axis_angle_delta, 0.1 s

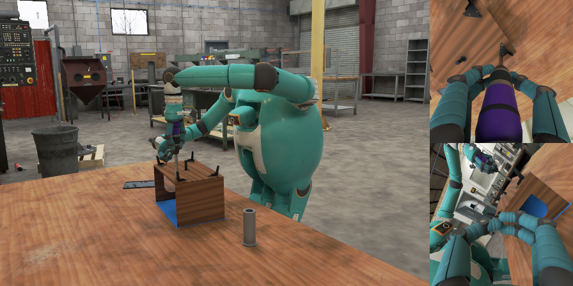R 398 -194 940, 17 98 1, 56 -9 -82, 0, tips 0 -5 128, 12 5 129, -12 4 129. L 536 140 1043, 2 -2 -100, 76 64 0, 21, tips 0 19 144, 12 -20 146, -12 -17 146. Base. Camera 1099 1338 1319, -51 -84 -20, -85 52 -3

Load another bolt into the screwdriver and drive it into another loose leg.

right position: 0.1 0.0 0.0; rotation: -0.33 0.94 0.08 0.1; thumb: 0.0 0.1 -0.1; index: 0.0 0.0 -0.1; middle: 0.0 -0.1 0.0
left position: 0.0 0.0 -0.1; rotation: -0.54 0.82 -0.21 0.3; gripper: 0.6; thumb: 0.0 -3.0 -1.5; index: 0.0 2.5 -1.1; middle: 0.0 2.2 -1.0
base: 0.0 0.0 0.0
